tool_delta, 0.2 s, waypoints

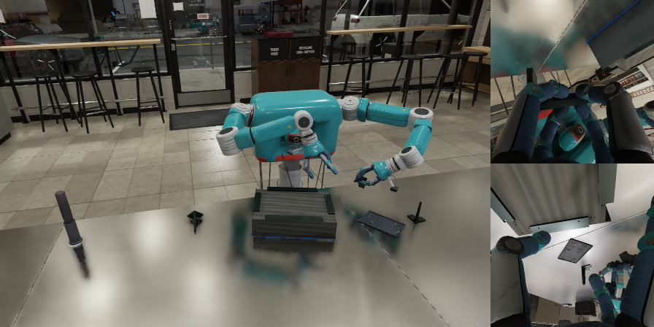R 276 589 1095, 35 93 -14, 85 -25 47, 69, tips 0 -42 123, 96 0 109, 0 41 124, -95 0 109. L 467 677 1169, -75 61 27, -20 19 -96, 15, tips 0 15 121, 14 0 120, 0 -14 120, -13 0 120. Base. Camera 793, -1 45 89, 100 3 0

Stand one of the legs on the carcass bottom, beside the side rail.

R505536497496493473479t500510498i496500503m500485496r504500503 L485505503500484528485t501496498i488498493m503510495r506498498 B500500500
